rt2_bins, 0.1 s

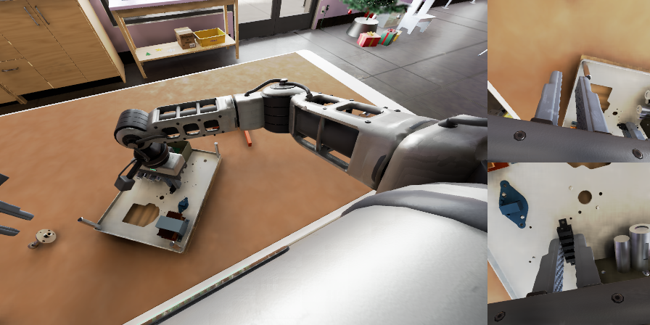R 411 52 802, -2 -1 -100, 62 79 -2, 13. L 360 300 932, 0 0 -100, 79 -62 0, 17. Base. Head -25 54. Camera 106 -31 1238, 53 -25 -81, -42 -91 0

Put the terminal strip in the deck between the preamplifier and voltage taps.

0 129 127 126 126 129 128 255 128 128 128 128 128 128 216 128 128 128 128 128
